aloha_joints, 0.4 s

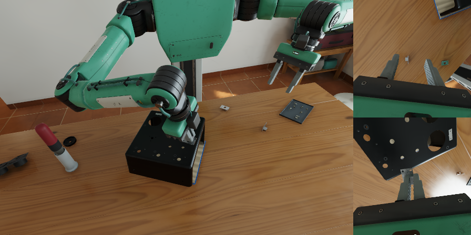R joints 70 33 -61 95 89 -101 6, 585 -125 199, -15 24 -96, -77 57 27, 7. L joints 85 62 -77 127 -85 78 7, 476 206 246, 11 -33 -94, -85 -52 8, 54. Torso joints 603. Camera 963 -194 624, -74 7 -67, 16 98 -8
[1.475, 1.090, -1.338, 2.214, -1.477, 1.355, 0.118, 0.49, 1.213, 0.582, -1.068, 1.665, 1.559, -1.764, 0.111, 0.06, 0.603]

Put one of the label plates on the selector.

[1.539, 1.025, -1.429, 2.161, -1.526, 1.653, 0.096, 0.49, 1.250, 0.606, -1.179, 1.705, 1.353, -1.790, -0.085, 0.00, 0.607]
